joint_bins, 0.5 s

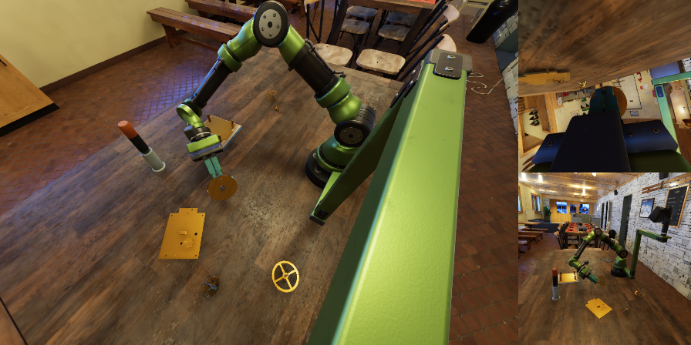R joints -3 51 28 91 -3 95 19, 274 276 85, -75 41 -52, -51 -86 5, 7. Camera 19 441 534, 30 -46 -83, -84 -55 0

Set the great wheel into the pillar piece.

108 97 108 108 92 148 174 0
